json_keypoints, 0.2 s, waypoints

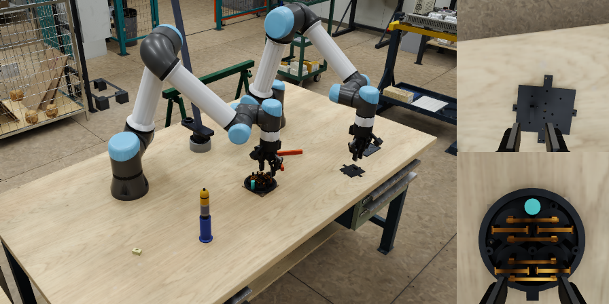R 402 15 67, -1 -1 -100, -100 2 1, 53. L 598 363 78, 0 0 -100, -12 -99 0, 26. Camera 1393 -1133 1067, -62 59 -52, 68 73 0
{"right": {"points": [404.1, 16.1, 187.5, 438.8, 13.8, 67.0, 366.0, 15.6, 68.0]}, "left": {"points": [599.0, 363.6, 198.4, 595.8, 340.3, 78.5, 601.2, 386.0, 78.3]}}

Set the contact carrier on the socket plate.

{"right": {"points": [404.1, 16.1, 190.5, 438.8, 13.8, 70.0, 366.0, 15.6, 71.0]}}
